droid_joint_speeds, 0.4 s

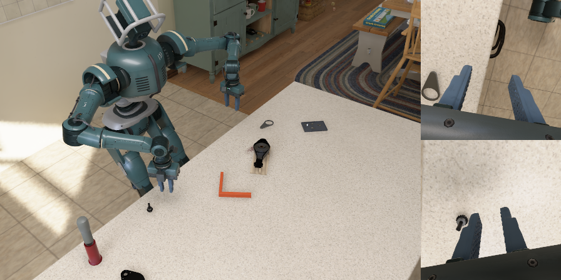R joints 92 56 -103 96 -90 78 -79, 479 -299 100, 0 1 -100, 88 48 1, 26. L joints 66 71 -69 128 -97 93 -35, 349 280 132, 0 -1 -100, -100 0 0, 49. Torso joints 353. Base. Camera 1374 -1027 1199, -53 59 -61, 76 65 -4

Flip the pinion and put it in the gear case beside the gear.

[-0.08, 0.46, -0.03, 0.21, -0.10, -0.09, -0.36, 0.79, 0.00, 0.00, 0.00, 0.00, 0.00, 0.00, 0.00, 0.55, 0.000, 0.000, 0.000, 0.000]
